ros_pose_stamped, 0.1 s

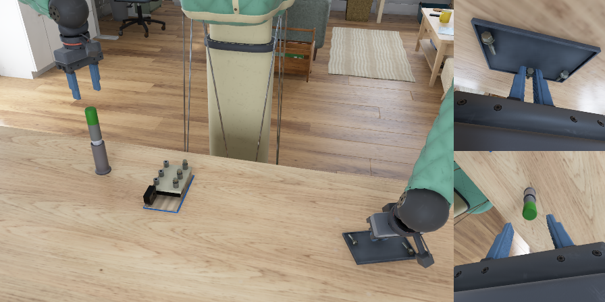R 557 -266 266, 0 0 -100, 94 -34 0, 56. L 665 515 27, -48 -18 -86, 34 -94 0, 14. Base. Camera 1413 334 721, -81 -21 -55, -24 97 0
right_pose: {position: {x: 0.5571, y: -0.2662, z: 0.2657}, orientation: {x: -0.819, y: -0.574, z: 0.000, w: 0.001}}
right_gripper: {position: 0.0557}
left_pose: {position: {x: 0.6653, y: 0.5155, z: 0.0267}, orientation: {x: 0.949, y: 0.167, z: -0.263, w: 0.047}}
left_gripper: {position: 0.0135}
base: {forward: 0.0000, left: 0.0000, turn_left: 0.000}

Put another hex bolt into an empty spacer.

right_pose: {position: {x: 0.5569, y: -0.2661, z: 0.2659}, orientation: {x: -0.819, y: -0.574, z: 0.000, w: 0.001}}
left_pose: {position: {x: 0.6642, y: 0.4981, z: 0.0480}, orientation: {x: 0.955, y: 0.168, z: -0.242, w: 0.042}}
left_gripper: {position: 0.0079}
